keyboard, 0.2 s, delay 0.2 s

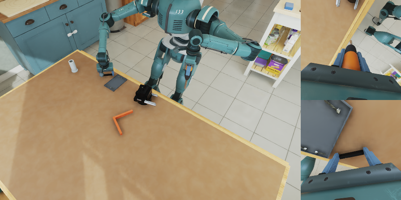R -319 1003 1071, -3 97 26, -99 0 -13, 74. L 214 727 810, 0 100 0, 31 0 95, 35. Base. Camera 1019, 0 77 64, 100 0 0

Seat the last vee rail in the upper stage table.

R> d29 r15 s22 k6 q6 l8 x10 L> x10
